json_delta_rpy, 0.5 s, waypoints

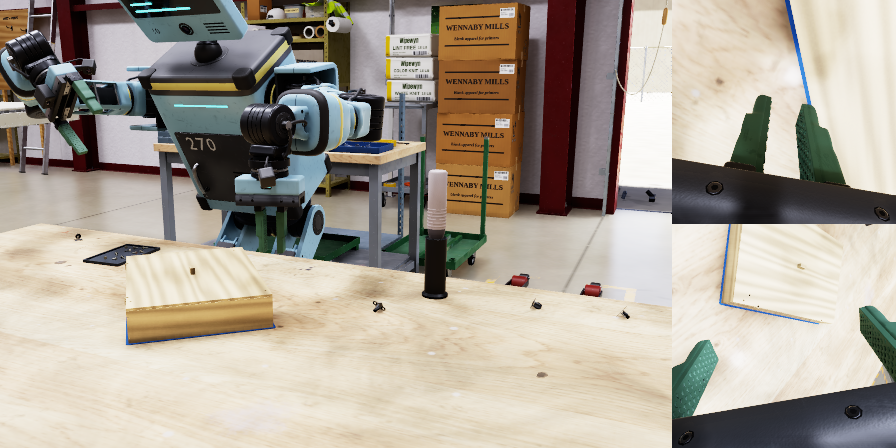R 609 72 1059, 4 71 -70, 24 68 70, 110. L 599 484 871, 0 0 -100, 29 -96 0, 21. Base. Camera 1552 1111 1168, -86 -45 -22, -46 89 -1

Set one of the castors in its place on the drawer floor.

{"right": {"position": {"x": -0.1, "y": 0.0, "z": 0.4}}, "left": {"position": {"x": -43.4, "y": 158.7, "z": -30.0}, "rotation": {"roll": 0.1, "pitch": -0.1, "yaw": -21.8}}}
